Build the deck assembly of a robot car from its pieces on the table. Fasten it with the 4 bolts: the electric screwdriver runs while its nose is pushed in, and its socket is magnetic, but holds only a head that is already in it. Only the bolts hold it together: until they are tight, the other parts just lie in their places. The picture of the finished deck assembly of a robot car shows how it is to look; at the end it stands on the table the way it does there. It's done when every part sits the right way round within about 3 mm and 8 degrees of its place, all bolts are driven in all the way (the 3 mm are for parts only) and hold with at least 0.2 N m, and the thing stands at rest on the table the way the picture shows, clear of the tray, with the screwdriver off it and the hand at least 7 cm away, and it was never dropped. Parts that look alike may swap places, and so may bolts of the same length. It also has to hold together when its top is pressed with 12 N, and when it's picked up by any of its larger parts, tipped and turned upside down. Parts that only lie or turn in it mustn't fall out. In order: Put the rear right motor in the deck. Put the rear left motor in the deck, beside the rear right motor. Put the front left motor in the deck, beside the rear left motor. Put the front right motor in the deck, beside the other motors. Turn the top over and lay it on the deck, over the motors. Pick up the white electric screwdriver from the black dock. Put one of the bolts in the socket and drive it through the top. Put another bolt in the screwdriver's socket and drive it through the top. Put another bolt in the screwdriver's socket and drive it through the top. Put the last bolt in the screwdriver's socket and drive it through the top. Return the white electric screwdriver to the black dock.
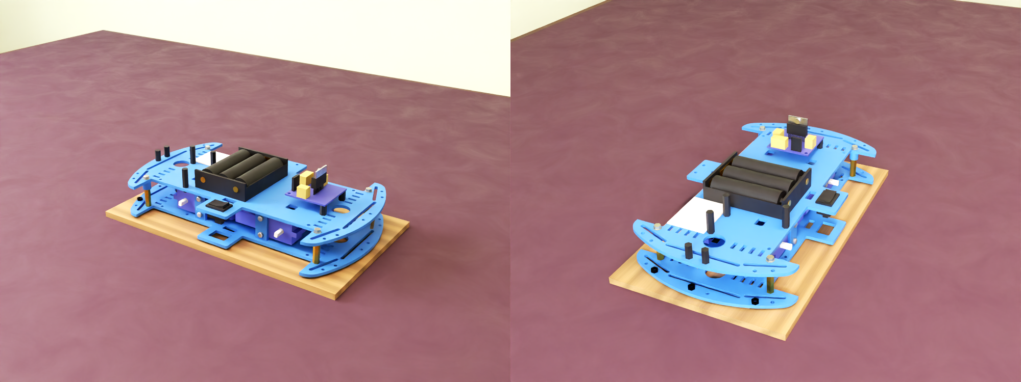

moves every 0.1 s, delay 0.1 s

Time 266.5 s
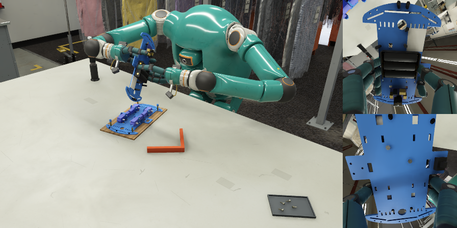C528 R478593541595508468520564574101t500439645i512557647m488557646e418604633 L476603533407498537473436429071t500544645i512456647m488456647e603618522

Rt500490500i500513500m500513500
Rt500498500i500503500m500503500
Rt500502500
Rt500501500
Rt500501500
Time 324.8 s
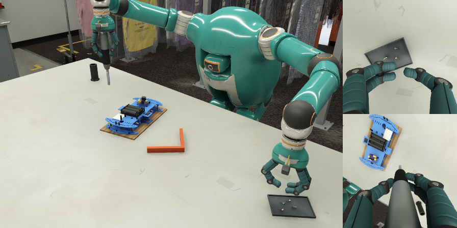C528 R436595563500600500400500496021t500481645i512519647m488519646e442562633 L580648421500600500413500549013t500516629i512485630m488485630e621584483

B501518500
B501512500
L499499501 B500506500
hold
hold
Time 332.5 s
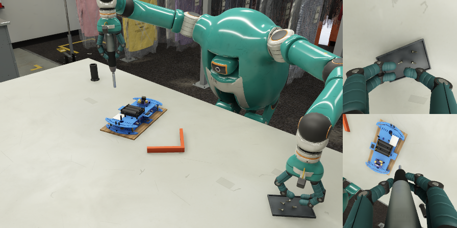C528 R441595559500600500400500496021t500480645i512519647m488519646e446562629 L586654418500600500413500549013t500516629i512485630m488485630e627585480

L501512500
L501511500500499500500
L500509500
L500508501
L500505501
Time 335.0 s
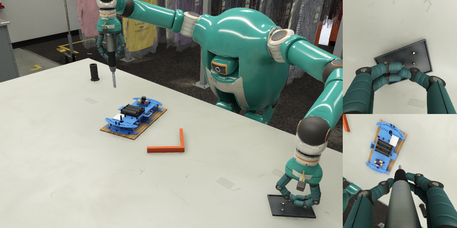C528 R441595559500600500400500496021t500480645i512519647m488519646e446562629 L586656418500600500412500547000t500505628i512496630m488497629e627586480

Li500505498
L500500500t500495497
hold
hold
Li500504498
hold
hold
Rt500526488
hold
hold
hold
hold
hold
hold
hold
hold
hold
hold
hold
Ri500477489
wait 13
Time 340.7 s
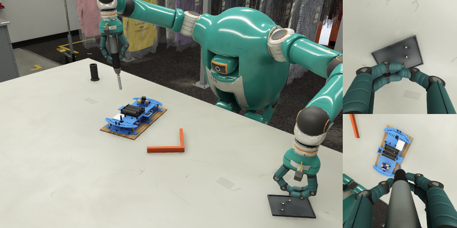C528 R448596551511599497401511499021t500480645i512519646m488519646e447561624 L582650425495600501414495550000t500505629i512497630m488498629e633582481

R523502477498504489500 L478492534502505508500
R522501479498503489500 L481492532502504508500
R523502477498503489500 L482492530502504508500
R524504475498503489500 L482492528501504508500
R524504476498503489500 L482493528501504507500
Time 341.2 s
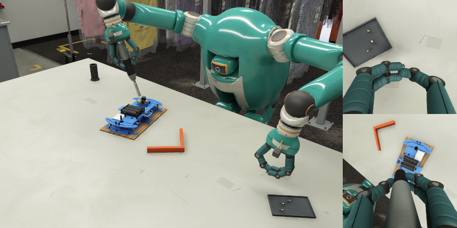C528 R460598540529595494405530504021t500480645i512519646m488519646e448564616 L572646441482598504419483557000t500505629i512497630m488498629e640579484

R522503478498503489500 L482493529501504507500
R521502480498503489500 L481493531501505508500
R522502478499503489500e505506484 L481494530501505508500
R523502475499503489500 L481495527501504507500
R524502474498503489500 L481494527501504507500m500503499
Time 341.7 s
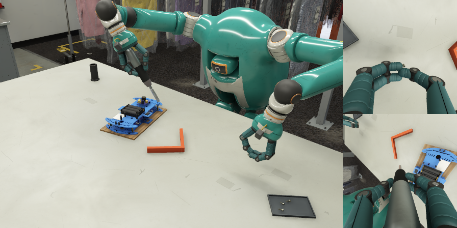C528 R473599527548587489413549509021t500480645i512519646m488519646e450568606 L561643457469595507427472563000t500505629i512497630m488498629e644576487

R523503476499502489500 L480494531500504508500
R522502479499502489500 L480493531500504508500
R521502479499503489500 L483494527500504507500t500496497
R523504477499503488500 L483495526500504507500i500503498
R528506473499503487500 L481494529500504508500e499497500
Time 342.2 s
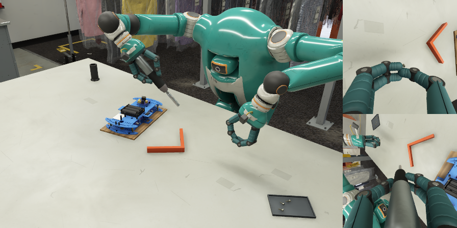C528 R486601515565575485426566511021t500481645i512519646m488519646e455574596 L550640472458590509436463568000t500505629i512497630m488498630e646575488

R530507474499502488500 L481493529500504508500
R529508478500502490500 L483493528500504507500
R523510485500502493500 L481494532500504508500
R517508492 L477491536499505509500
R509506497 L480491532499504508500
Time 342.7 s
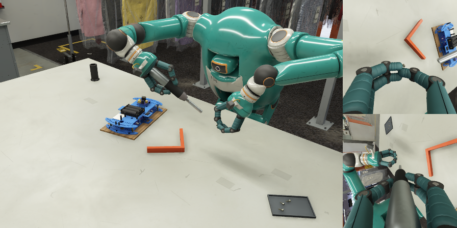C528 R501606503576562482439578514021t500481645i512519646m488519646e461583587 L538635491444582513449454573000t500505629i512497630m488498630e644575487

L485493522500503506500
R500500500 L492497512
hold
L500500501500500501500
L500500500
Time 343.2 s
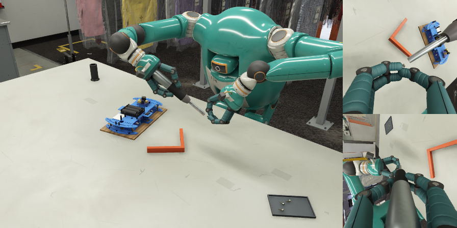C528 R502607503576562482439578514021t500481645i512519646m488519646e461583587 L534633497440579514454452575000t500505629i512497630m488498630e643577486

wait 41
Ri500476489
hold
hold
hold
hold
hold
hold
hold
hold
L499499500501498500500
L496499500504496500500
L494498501504496501500
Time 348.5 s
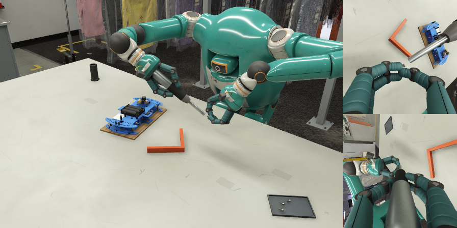C528 R502607503576562482439578513021t500481645i512519646m488519646e461583587 L534633497440579514453451574000t500505629i512497630m488498630e643577486

R500499500 L495496501502497501500
L496496502
L497497501e496497499
L498498501
hold
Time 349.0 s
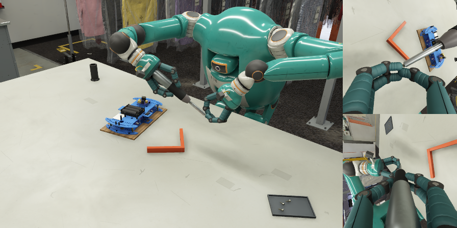C528 R502606503576562482439578513021t500481645i512519646m488519646e461582587 L531632497439578514450448570000t500505629i512497630m488498630e641576485

R500501501499499500500
R500499500497497501500 L499499499
R500499500494495502500
R501499500490492502500
R501499500486488503500 L501499500
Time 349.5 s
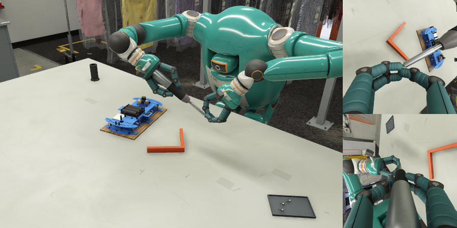C528 R502607503576562482438578507021t500481645i512519646m488519646e461583587 L531632497439578514451448570000t500505629i512497630m488498630e641577485

R500499500482485504500 L501499501i500504498
R500500501478482505500 L501500501
R500500501473479506500 L500501501
R500500501470476507500
R499500501469475508500 L499500500
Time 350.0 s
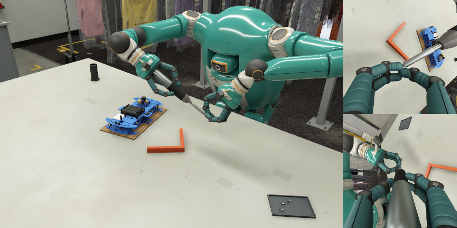C528 R502607503577562482437567460021t500481645i512519646m488519646e462586586 L531632497438578514451448570000t500505629i512497630m488498630e641577485

R500499500468475508500
R500500500469475507500
R500500500471476507500 L500499500
R500500500473478506500e498505500 L499499500
R500500501477482505500 Le498501499
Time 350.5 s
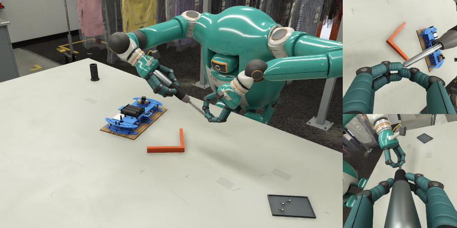C528 R502607503576562482462520410021t500481645i512519646m488519646e462590586 L531632497439578514450448570000t500505629i512497630m488498630e641577485

R500500501483486504500e499504500 L499499501
R500496500489491503500 Lt500496498e499496500
R501504500496496501500e500506499
L500497499i500503498m500502498e500496501
hold
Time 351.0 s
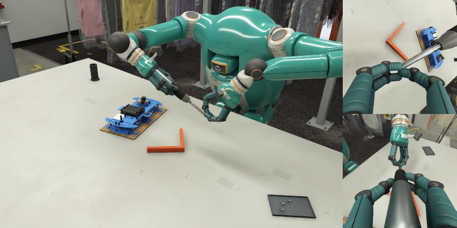C528 R501606503576562481483491402021t500481645i512519646m488519646e462590586 L530631497438577514451448570000t500505629i512497630m488497630e641577485

Lt500497498m500502499
R500501501
L500501500
hold
hold
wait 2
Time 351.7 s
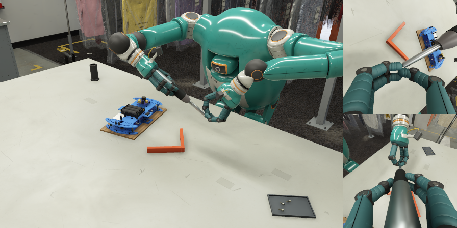C528 R502607503576562482483492402021t500481645i512519646m488519646e462591586 L531631497439578514451448570000t500505629i512497630m488497630e641577485

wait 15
L502502500
L504503499
L505504499
L505504499
hold
hold
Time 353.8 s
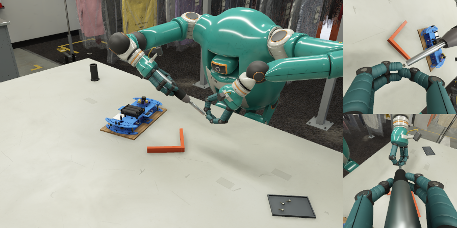C528 R502607503576562482483492402021t500481645i512519646m488519646e462591586 L533633497439578514450448570000t500505629i512497630m488497630e642576486

L500500500
hold
hold
hold
hold
hold
hold
hold
hold
hold
hold
hold
Rm500481493
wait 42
L499499501
L498498501
L498497501
L498498501
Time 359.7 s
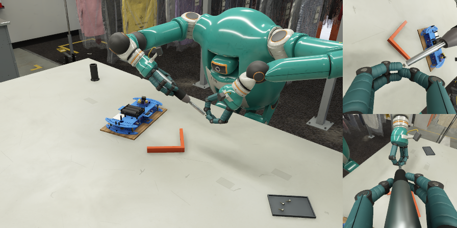C528 R502607503576562482483492402021t500481645i512519646m488519646e462591586 L532633497439578514451448570000t500505629i512497630m488497630e642577485

L498499501
L498499501
L498499500
hold
R499499500502502499500
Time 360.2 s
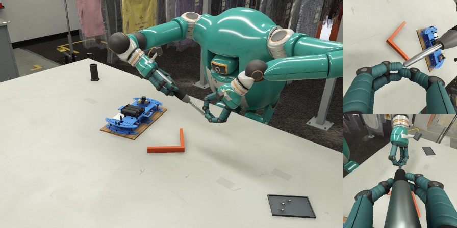C528 R501607503576562482483492402021t500481645i512519646m488519646e462591586 L531632497439578514451448570000t500505629i512497630m488497630e641577485

R499499500505504498500
R500499500509507498500 L500499501
R501499500513510497500
R500499500516514496500 L500500501
R500499500520517495500
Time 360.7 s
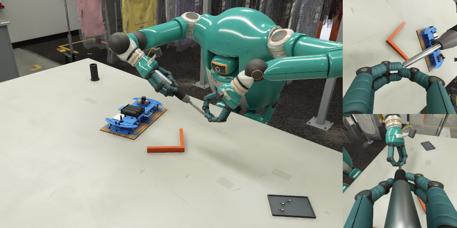C528 R502607503577562482471509405021t500481645i512519646m488519646e462590586 L531632498438578514451448570000t500505629i512497630m488497630e641577485

R500498500525520494500 Lm500503498
R500498500528523493500 L500500499t500496498
R500498500530525493500
R500498500531526492500 L500499500
R500499500531526492500m500480492
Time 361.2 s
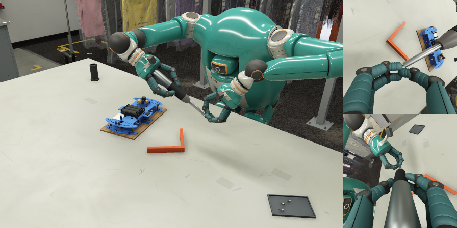C528 R502607503576562482441554440021t500481645i512519646m488519646e461588586 L531632497439578514451448570000t500505629i512496630m488497630e641577485

R500499500530525493500e498490501
R500499499528523494500 L499500501t500497498m500502499
R500498499525520494500
R500499499519516495500
R500499500513511497500 L500499500
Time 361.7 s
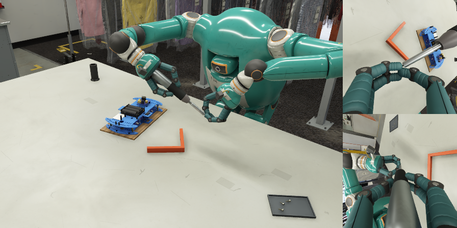C528 R502607503576562483437578506021t500481645i512519646m488519646e461584587 L531632498439578514450448570000t500505629i512496630m488497630e641577485

R500499500506506499500
hold
L501500500
hold
hold
R500499500500500500500
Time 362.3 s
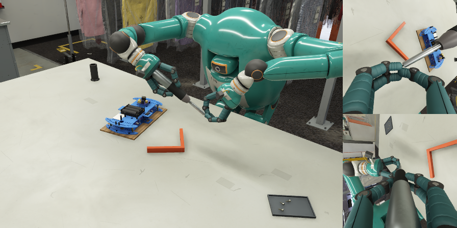C528 R502607503576563482439578513021t500481645i512519646m488519646e461584587 L531632497438578514451448570000t500505629i512496630m488497630e641577485

hold
hold
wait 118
L499501500
Lt500499498i500501499m500500499
Lt500505500i500495500m500494500
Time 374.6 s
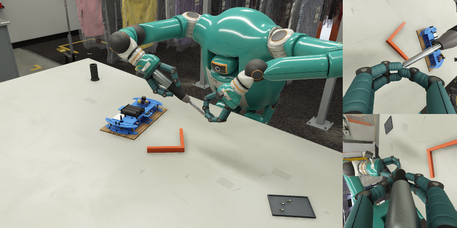C528 R502607503576563483439578513021t500481645i512519646m488519646e461584587 L531632497439578514451448570000t500505629i512496630m488497630e641577485

Lt500510500i500490500m500490500
Lt500511501i500489501m500489501
hold
hold
Lt500501500i500499500
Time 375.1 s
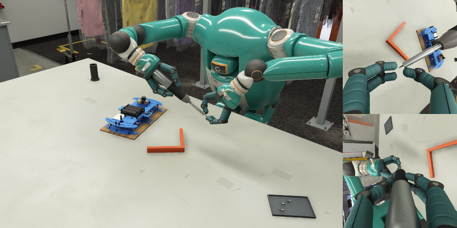C528 R502607503576563482439578513021t500481645i512519646m488519646e461584587 L531632497439578514451448570012t500515629i512486631m488486631e641577485

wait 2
L501500500
R495496502 L505503499
R489490504 L511508497
R484485513500499504500 L516511490504495497500
R481484524500498509500 L519511481509487493500
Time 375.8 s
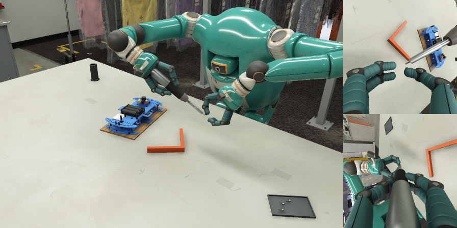C528 R500605503576563482439578513021t500481645i512519646m488519646e460583587 L533634497439578514451448570014t500517629i512485631m488485631e643577486

R478485535500498513500e481479529 L521510473513479490500
R478487542501497516500 L522509470515475488500
R478490546501496517500 L519507472514476489500
R478492545501495518500 L515505476511479491500
R479495542502496516500 L514505477510480491500
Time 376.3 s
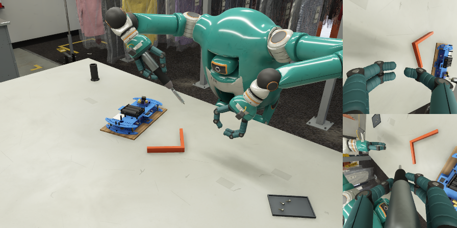C528 R488598522559580486421560510021t500481645i512519646m488519646e451573603 L544639483448584512422447534014t500516629i512485631m488485631e647574488

R482498537502496514500 L516506475510478490500
R484500534502496513500e494488527 L516506475510478490500
R484500534502496513500 L514505477509480492500e497498499
R482501538502496515500 L514505477508479492500
R481503542502495516500 L514505475507477491500
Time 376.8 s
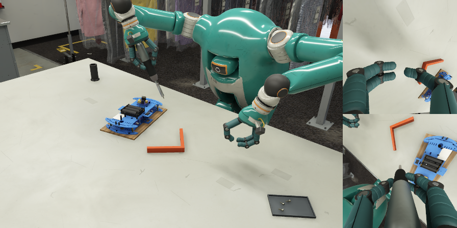C528 R476598545533594492406534505021t500481645i512519646m488519646e446565622 L553642469459591510409460487014t500516629i512485631m488485631e646574488

R479507544504495517500 L514507476507477491500
R478508544504495517500 L513505477506479492500
R480512540503496515500 L514506477506479492500
R483516534503496512500 L515506476506476492500
R489518522503497508500 L514506476505476492500
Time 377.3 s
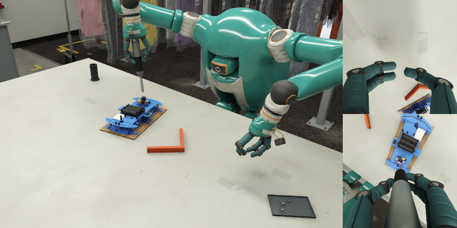C528 R465603566506600497400506498021t500481645i512519646m488519646e445564638 L560645458469595507417477450014t500516629i512485631m488485631e644575486

R496518509 L513505478505478492500
R500512501500500501500 L513506478504478493500
L515508475503475492500
L515507476503476492500
L514505478503478493500
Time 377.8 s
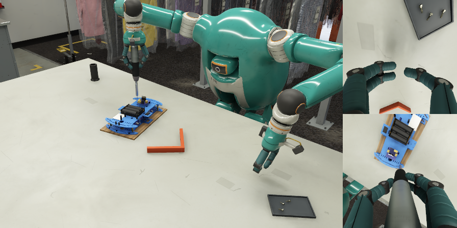C528 R462610572499600499400499496021t500481645i512519646m488519646e444565643 L569649443482598505449495414014t500516629i512485631m488485631e639579484

L514505477501477493500
L514507474501474493500
L516507471501472492500
L518507471500471492500
L515506476499476493500
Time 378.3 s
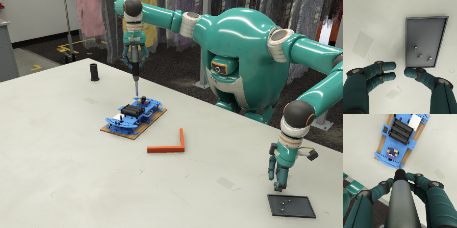C528 R462610572499600499400499496021t500481645i512519646m488519646e444565643 L576652431492600503489502401014t500516629i512485631m488485631e633582482

L510504483499483495500
L505502491499491497500
hold
L501500499
hold
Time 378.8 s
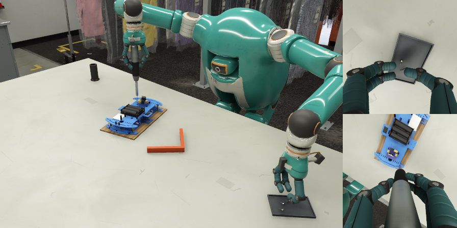C528 R462610572499600499400499496021t500481645i512519646m488519646e444565643 L581654423500600501517501401014t500516629i512485631m488485631e628584480

L500500500500500500500
hold
hold
hold
hold
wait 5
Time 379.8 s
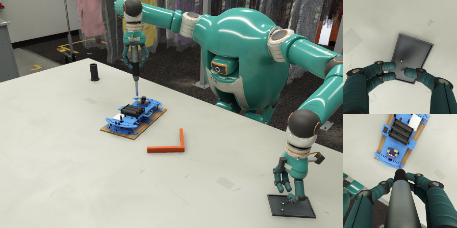C528 R462610572499600499400499496021t500481645i512519646m488519646e444565643 L581654423500600500516500401014t500516629i512485631m488485631e628584480

hold
hold
hold
hold
hold
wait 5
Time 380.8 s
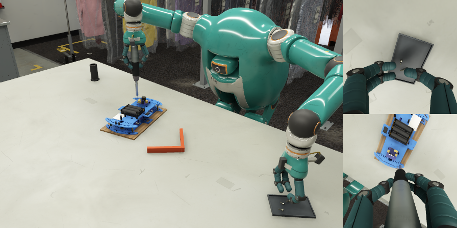C528 R462610572499600499400499496021t500481645i512519646m488519646e444565643 L581654423500600500516500401014t500516629i512485631m488485631e628584480

hold
hold
hold
hold
hold
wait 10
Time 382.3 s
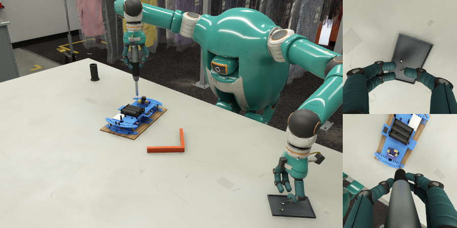C528 R462610572499600499400499496021t500481645i512519646m488519646e444565643 L581654423500600500516500401014t500516629i512485631m488485631e628584480

hold
hold
hold
hold
hold
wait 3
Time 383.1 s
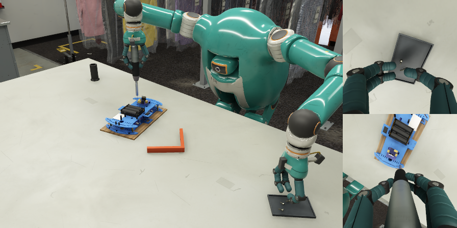C528 R462610572499600499400499496021t500481645i512519646m488519646e444565643 L581654423500600500516500401014t500516629i512485631m488485631e628584480

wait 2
R500499500
R500500500
R500501499
R500502499
R500502500
hold
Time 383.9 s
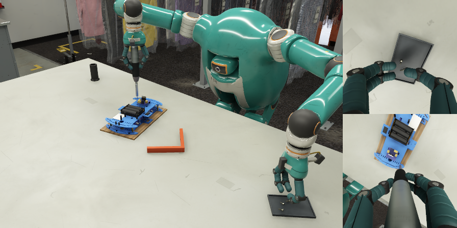C528 R462611571499600499400499496021t500481645i512519646m488519646e444566643 L581654423500600500516500401014t500516629i512485631m488485631e628584480

R501501500
R501501500
R500501500
R500500500
hold
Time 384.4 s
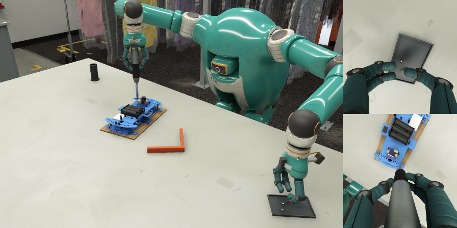C528 R462612571499600500400499496021t500481645i512519646m488519646e444566643 L581654423500600500516500401014t500516629i512485631m488485631e628584480

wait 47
R500500500
R500502500
R500504501
R500506501
R500506500
